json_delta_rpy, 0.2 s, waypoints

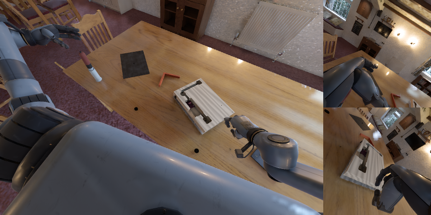R 378 -234 127, 16 -15 -98, 85 52 6, 1, tips 17 34 107, 25 59 109, 6 44 75, -13 40 67. L 459 620 334, 28 -89 -37, -95 -31 3, 96, tips 16 13 122, 29 -106 123, 6 -107 125, -18 -107 121. Base. Head 21 62. Camera 110 23 648, 44 17 -88, 36 -93 0

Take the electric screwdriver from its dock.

{"right": {"position": {"x": -0.1, "y": -0.2, "z": 0.0}, "rotation": {"roll": 0.0, "pitch": 0.1, "yaw": 0.1}, "thumb": {"thumb_x": 0.1, "thumb_y": 0.1, "thumb_z": 0.0}, "index": {"index_x": 0.3, "index_y": -0.7, "index_z": 0.0}, "middle": {"middle_x": 0.0, "middle_y": 0.2, "middle_z": -0.8}, "ring": {"ring_x": -0.2, "ring_y": 0.8, "ring_z": -0.3}}, "left": {"position": {"x": -2.3, "y": 42.7, "z": -5.2}, "rotation": {"roll": -3.7, "pitch": -1.6, "yaw": 8.1}, "thumb": {"thumb_x": 0.0, "thumb_y": 0.0, "thumb_z": 0.3}, "index": {"index_x": 0.3, "index_y": -0.1, "index_z": 0.0}, "middle": {"middle_x": 0.0, "middle_y": 0.0, "middle_z": 0.3}, "ring": {"ring_x": -0.2, "ring_y": 0.5, "ring_z": -0.2}}}
